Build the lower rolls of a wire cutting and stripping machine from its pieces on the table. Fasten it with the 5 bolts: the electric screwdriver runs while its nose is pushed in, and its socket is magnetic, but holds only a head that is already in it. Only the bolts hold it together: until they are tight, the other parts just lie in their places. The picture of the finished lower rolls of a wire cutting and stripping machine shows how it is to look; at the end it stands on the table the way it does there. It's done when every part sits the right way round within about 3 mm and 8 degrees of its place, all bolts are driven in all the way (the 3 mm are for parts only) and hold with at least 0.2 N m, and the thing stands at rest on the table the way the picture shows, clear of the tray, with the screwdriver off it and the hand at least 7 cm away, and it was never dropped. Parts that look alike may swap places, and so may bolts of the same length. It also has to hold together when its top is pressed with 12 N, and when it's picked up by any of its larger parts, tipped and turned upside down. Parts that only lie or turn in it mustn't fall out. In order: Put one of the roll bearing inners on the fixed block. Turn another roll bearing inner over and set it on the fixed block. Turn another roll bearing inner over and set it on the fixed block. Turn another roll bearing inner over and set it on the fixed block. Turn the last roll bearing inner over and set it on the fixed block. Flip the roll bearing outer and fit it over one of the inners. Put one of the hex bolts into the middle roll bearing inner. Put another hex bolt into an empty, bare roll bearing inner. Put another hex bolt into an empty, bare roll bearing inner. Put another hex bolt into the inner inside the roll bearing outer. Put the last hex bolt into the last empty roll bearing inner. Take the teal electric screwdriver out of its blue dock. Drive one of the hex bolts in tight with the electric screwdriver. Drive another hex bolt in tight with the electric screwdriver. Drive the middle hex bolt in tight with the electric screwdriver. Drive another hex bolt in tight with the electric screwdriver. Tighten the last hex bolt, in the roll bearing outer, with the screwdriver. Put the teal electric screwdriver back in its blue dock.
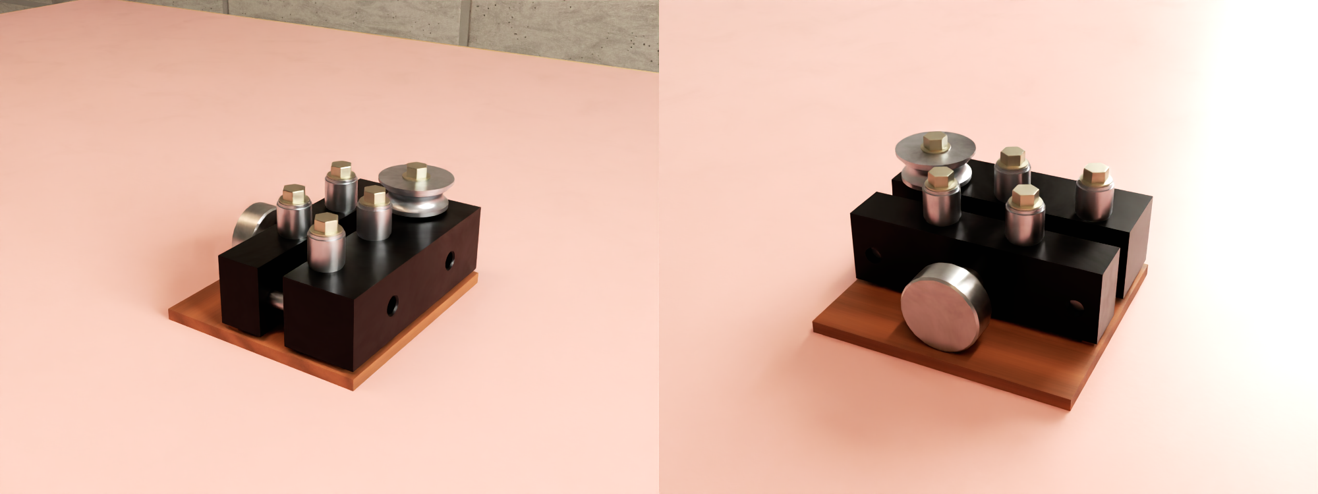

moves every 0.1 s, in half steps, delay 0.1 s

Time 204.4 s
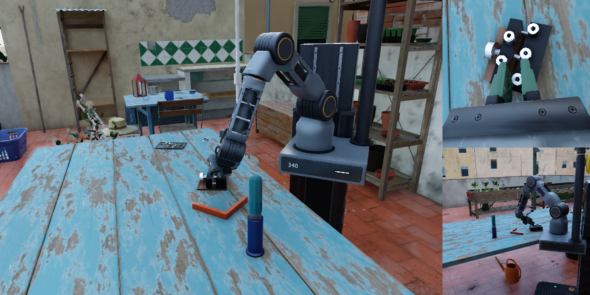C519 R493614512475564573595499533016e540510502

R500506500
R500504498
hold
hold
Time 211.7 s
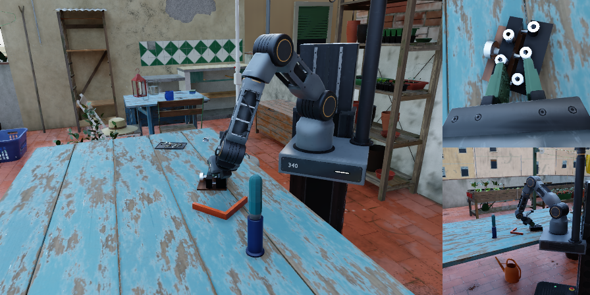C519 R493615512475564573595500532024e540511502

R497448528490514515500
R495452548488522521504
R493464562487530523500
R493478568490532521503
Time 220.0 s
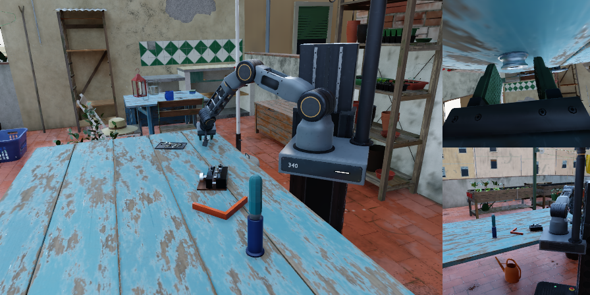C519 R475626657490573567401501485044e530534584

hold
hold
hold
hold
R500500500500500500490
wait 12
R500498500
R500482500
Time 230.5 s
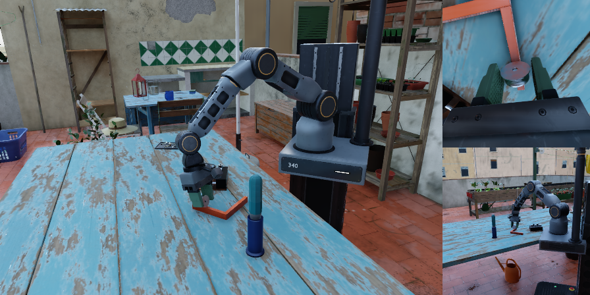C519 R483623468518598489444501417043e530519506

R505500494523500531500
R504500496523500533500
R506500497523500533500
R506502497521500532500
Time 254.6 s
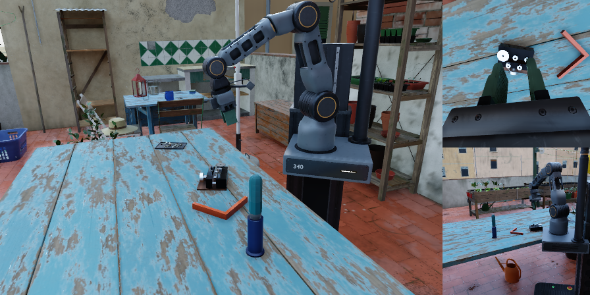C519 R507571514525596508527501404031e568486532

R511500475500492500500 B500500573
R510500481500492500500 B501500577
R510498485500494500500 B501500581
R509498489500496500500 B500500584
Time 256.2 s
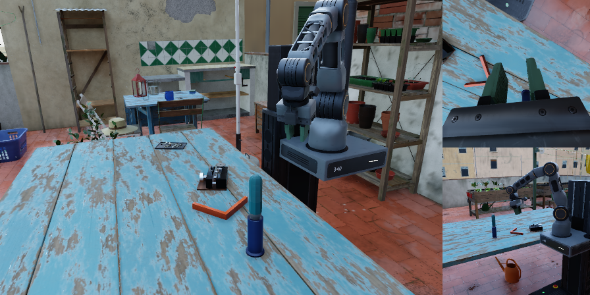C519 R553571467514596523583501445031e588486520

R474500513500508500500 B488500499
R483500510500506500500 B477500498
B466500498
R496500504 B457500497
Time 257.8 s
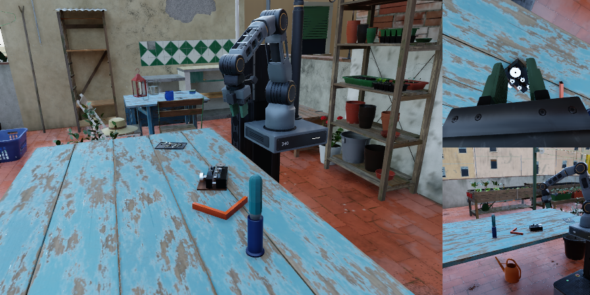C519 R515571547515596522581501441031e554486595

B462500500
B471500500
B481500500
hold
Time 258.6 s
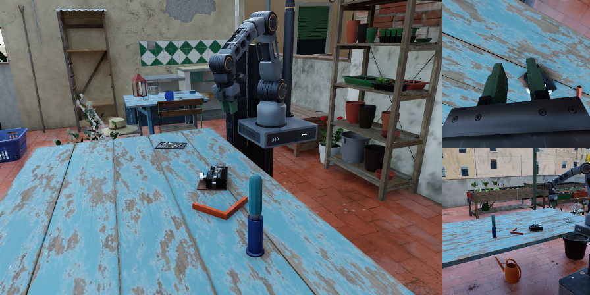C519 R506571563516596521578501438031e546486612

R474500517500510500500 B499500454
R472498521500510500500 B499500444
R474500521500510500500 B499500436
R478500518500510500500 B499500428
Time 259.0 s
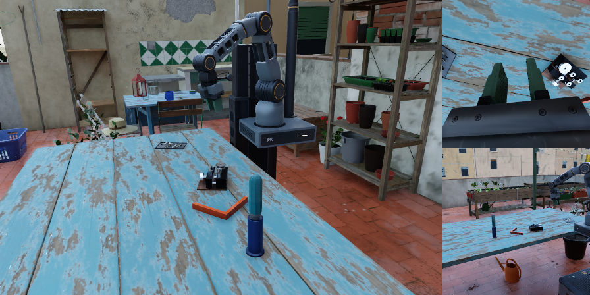C519 R490570575520596518564501423031e540486615

R482500518500508500500 B498500423
R486500517500506500500 B498500419
R491500513500504500500 B498500417
R495500510 B498500417
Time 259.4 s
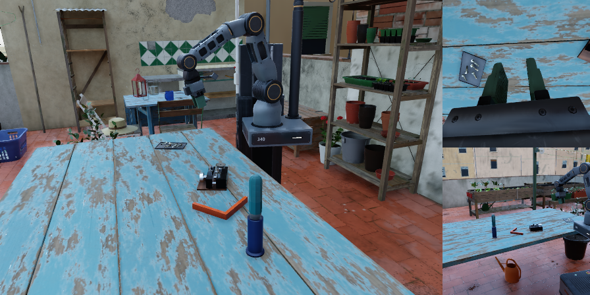C519 R473571596524596511540500409031e533487620

R497500506500502500500 B498500416
B498500419
R500500496 B498500423
R503500490500498500500 B498500429
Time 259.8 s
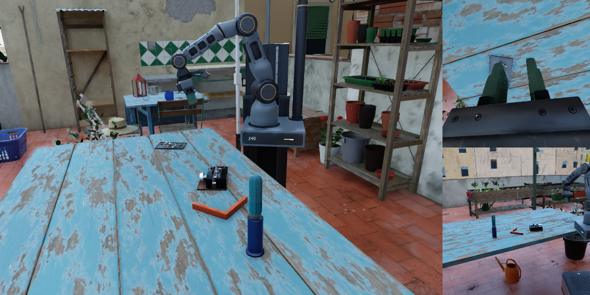C519 R464571617526596505517500401031e527487626

R503500486500496500500 B499500437
R504500480500494500500 B499500446
R505500476500492500500 B499500455
R507500473500490500500 B499500465
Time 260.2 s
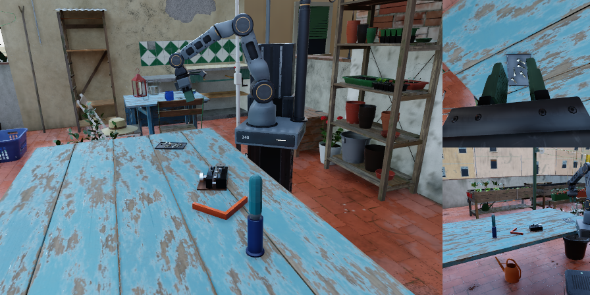C519 R461571631527596501502500400031e524487631

R507500471500490500500 B499500476
R506500466500490500500 B499500488
R506498466500490500500
R505498470500492500500
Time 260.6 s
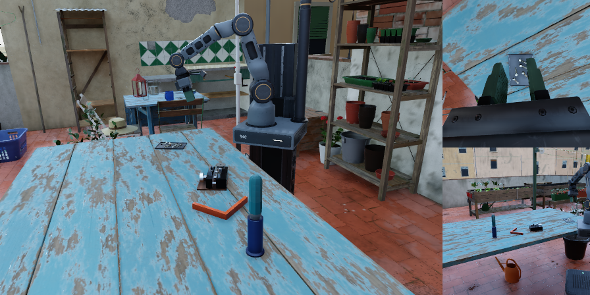C519 R461571631527596501504500400031e524486632

R504500478500494500500
R501500488
hold
hold
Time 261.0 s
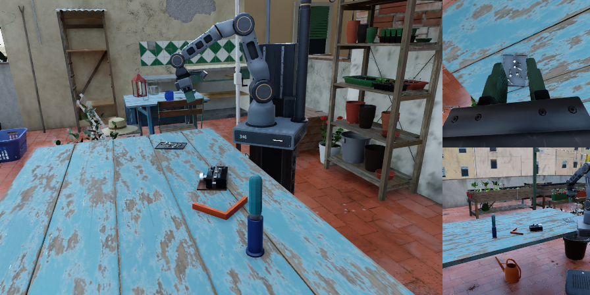C519 R462571627527596503507501400031e525486631

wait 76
R496498502500500500503
R483490504500502498500
R463488510501502494497
R436500519499504488500
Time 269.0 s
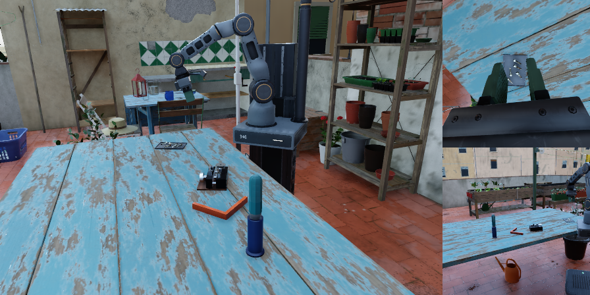C519 R461570627527596502507501400031e524487631

R417516525500506484491
R412530529500508480500
R421544528500508480497
R433562523498508478500
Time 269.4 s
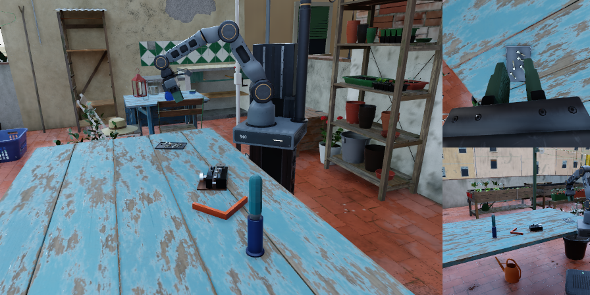C519 R445572631538593501503500400024e506495632

R448578518498510478497
R464588514498510478500
R477592510500510478500
R485596508500508478500
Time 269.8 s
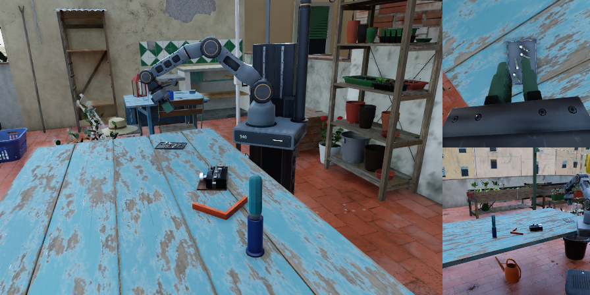C519 R434586635552585497496499400018e486512635

R489598505498508480500
R494598503498508482500
R496592502500506484500
R498578502501504488500
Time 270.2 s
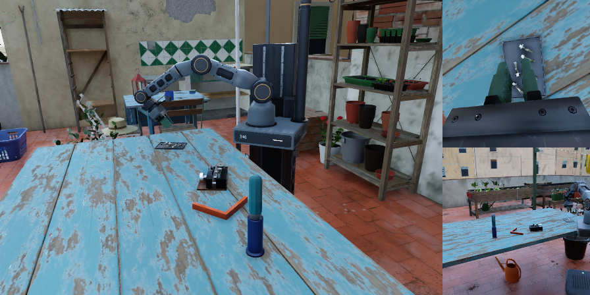C519 R431607637565576493490499401018e475531637

R500560500501504492500
R500540500
R500526500
R500512500500500500500
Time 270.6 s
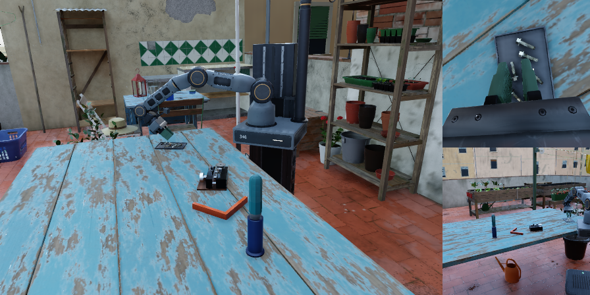C519 R431620637569571492487501401018e471544637

hold
hold
hold
hold
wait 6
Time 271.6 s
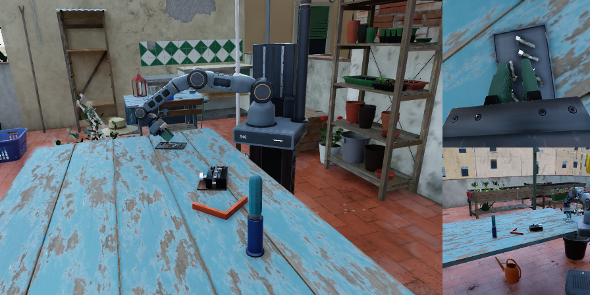C519 R431621637569571492487501401018e471545637

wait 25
R502502502
R502504504
R501506506
R501508506500498500500
R501508506
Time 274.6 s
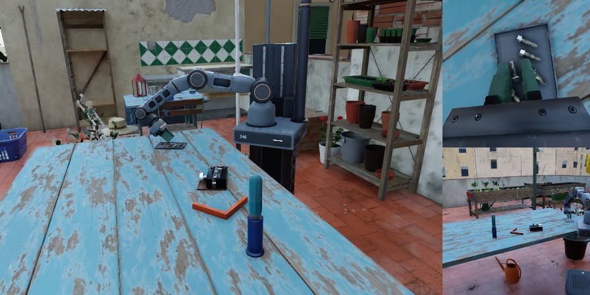C519 R431622638569571492488501401018e471545637

R501508506
R500508504
R500510500
R500510498
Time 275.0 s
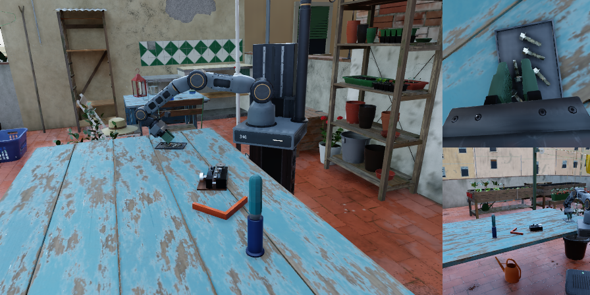C519 R432624639570571492488501401018e470547638

R500510500
R500510500
R500508500
R500506500
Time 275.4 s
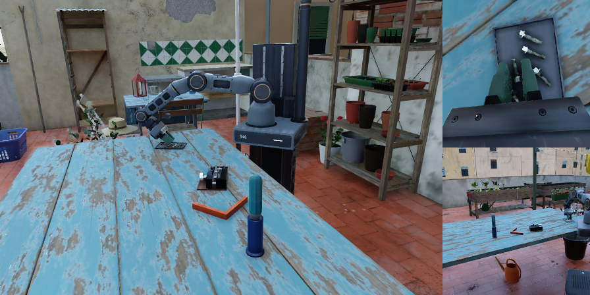C519 R432626639570571492488501401018e470548638

R500504500
R500504500
R500504500
R500500500
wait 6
R500500500500500500489
hold
hold
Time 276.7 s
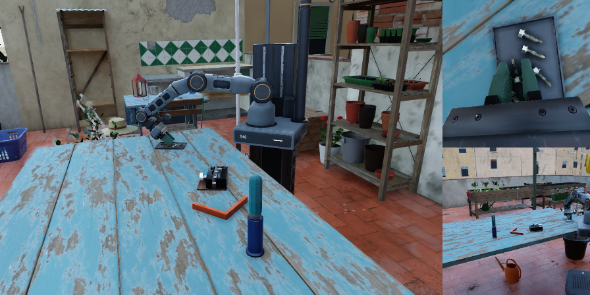C519 R432627639570571492488501401018e470549638

hold
hold
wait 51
R500490500
R500470500500500502500
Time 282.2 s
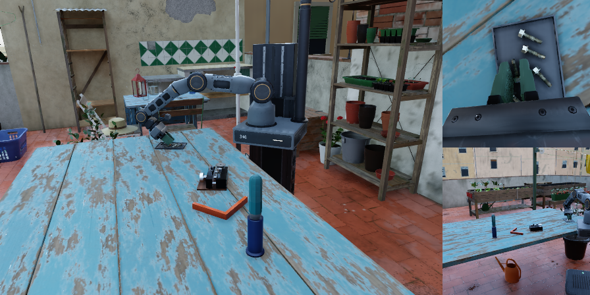C519 R432627639570571492488501401014e470549638

R505452487501502506500
R520442460503504512500
R533446435506506519500
R545460418506508523500
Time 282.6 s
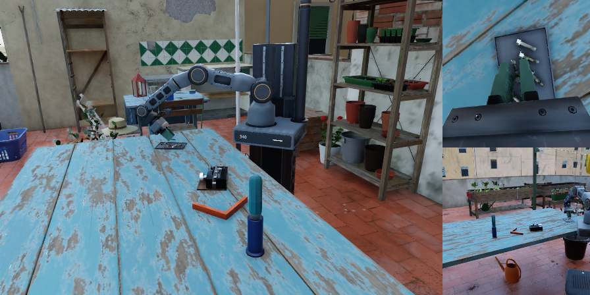C519 R433619635566575492487501401014e473537636

R550476411506508523500
R550484409507508525500
R550488407507510529500
R550488407507510531500
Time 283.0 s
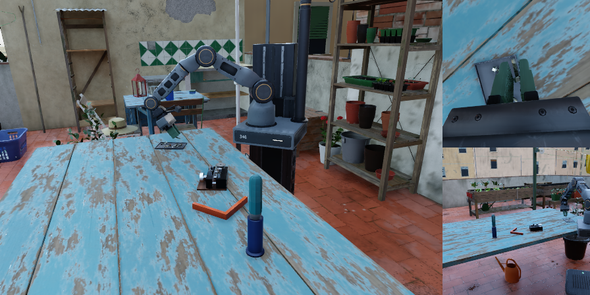C519 R443613618552585493481503402014e483517627

R550488409507510531500
R550486407509510531500
R548486409508512533500
R546488408508510533500
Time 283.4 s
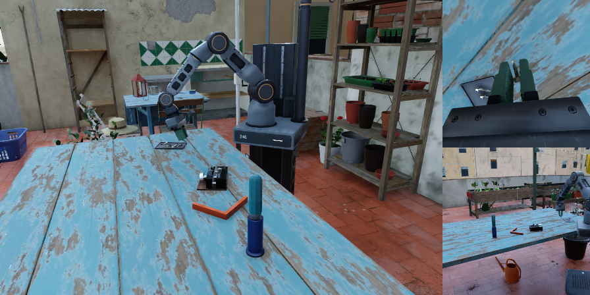C519 R454610598531595495474504404014e497504618

R546490410507510533500
R548490411508510533500
R546490412508510533500
R541490418507510531500
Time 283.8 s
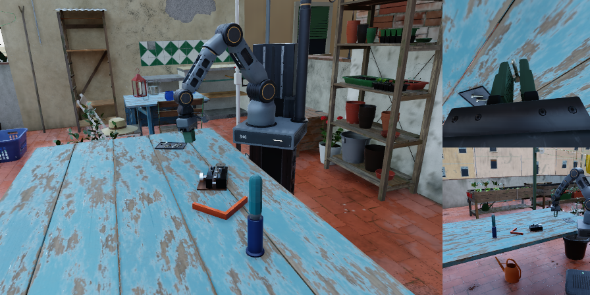C519 R463608580506600500466503406014e510496610

R538490426505510527500
R540490432505510525500
R540490430507510527500
R542490426507510527500
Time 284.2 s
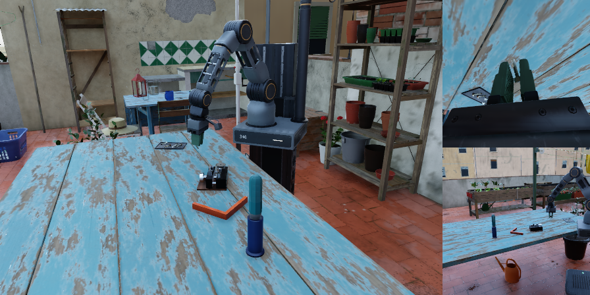C519 R472606564486599506460499409013e519495603

R543488420507510527500
R543488414507510529500
R544488410507510529500
R546488406507508529500
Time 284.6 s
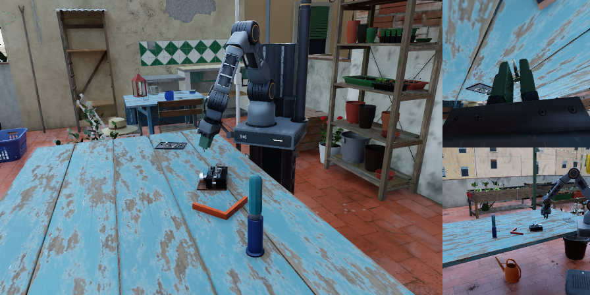C519 R481603548466593513454496411013e526497594

R546490406505508527500
R546498408505508525500
R541512418506508523500
R533528439504506519500
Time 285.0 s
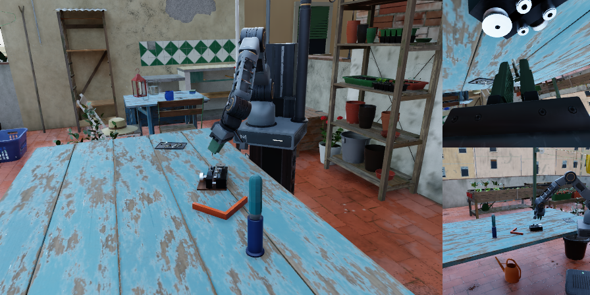C519 R490602528450584519450490414013e533505581

R522538462503504512500
R510536483
R503526494
hold
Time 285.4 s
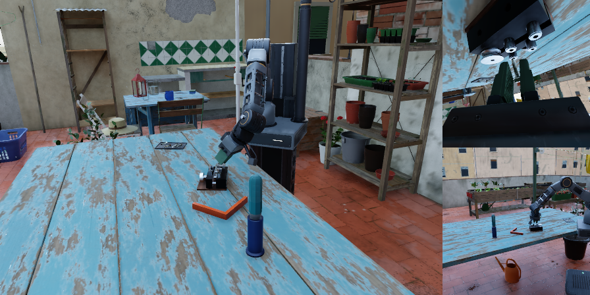C519 R496608519442578523449487415013e536514571

hold
hold
hold
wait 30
R502500498498500502500
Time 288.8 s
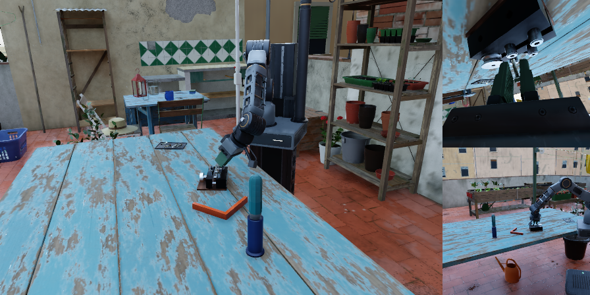C519 R496610519442579523449487415013e536515571

R504502496496500502500
R504504496
R502504498
R502504500
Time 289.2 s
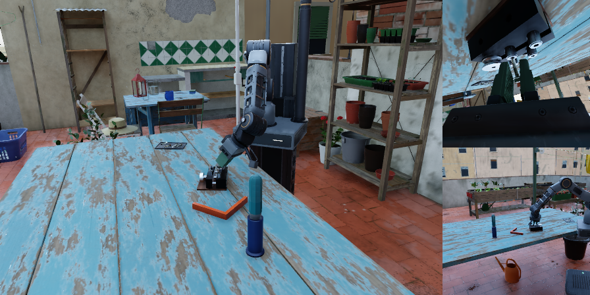C519 R496610518442579521449485415013e536515571

R502506500
R500508500
R500510500
R500512502
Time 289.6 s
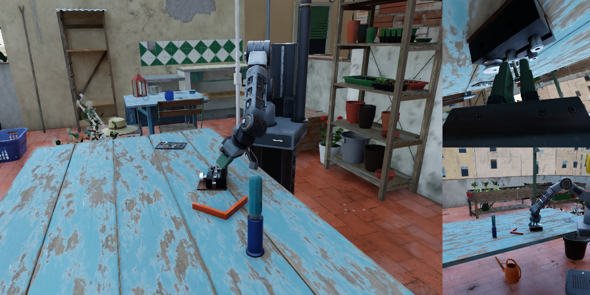C519 R496611518442579521449485415013e536516570

R500512502
R500512500
R500510498
R500508500
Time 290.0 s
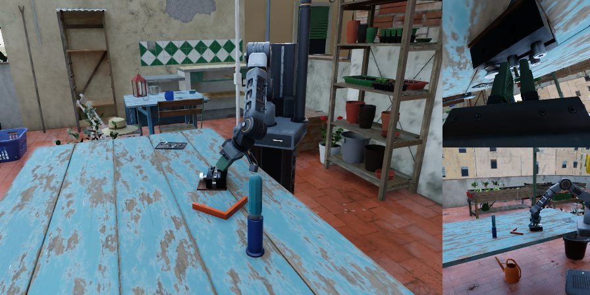C519 R496614518442579522449485415013e536517569

R498506500
hold
R500502500
hold
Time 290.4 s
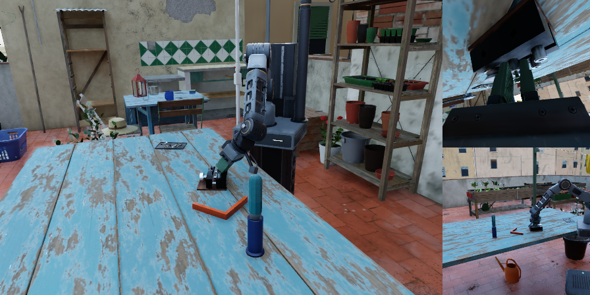C519 R496615518442579521449485415013e536518569

hold
hold
R500500500500500500514
R500500500500500500506
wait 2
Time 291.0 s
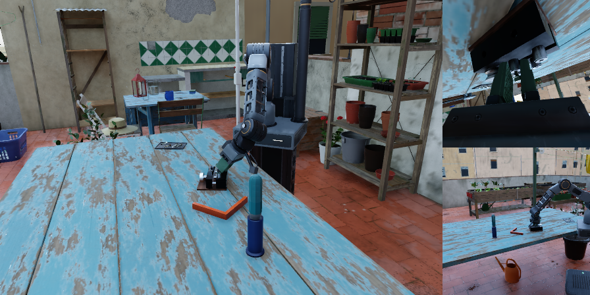C519 R496615518442579521449485415020e536518569

hold
hold
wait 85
R500498500
R500482500
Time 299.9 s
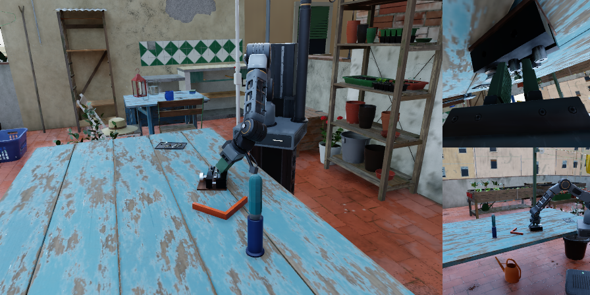C519 R496615518442579521449485415019e536518569

R500462502498502498500
R492446519495508489500
R482444538494516479500
R474458554495522471500
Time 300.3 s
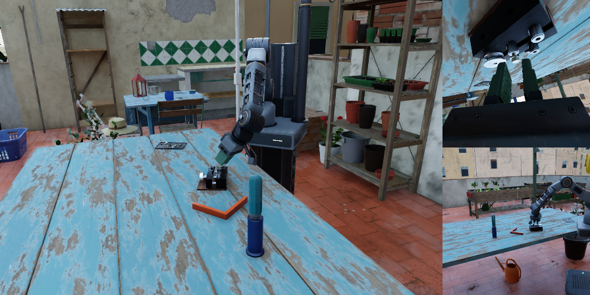C519 R495607521447582522445486418019e536513572

R471480561497524470500
R471494561497526468500
R471500559495526467500
R472502553493526469500
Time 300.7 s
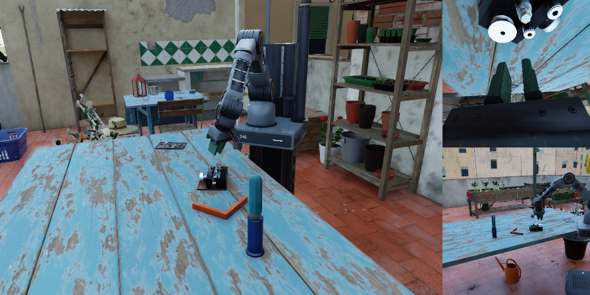C519 R490603533471592527429498429019e529505581

R474506552491524471500
R477506550489524471500
R479504550487526472500
R479504546485526474500
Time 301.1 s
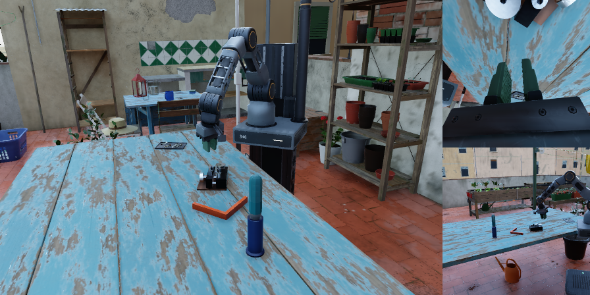C519 R485604544496597523419510442019e522502588

R477504542485526474500
R477504542482526476500
R479506542480528478503
R482504540478528480500
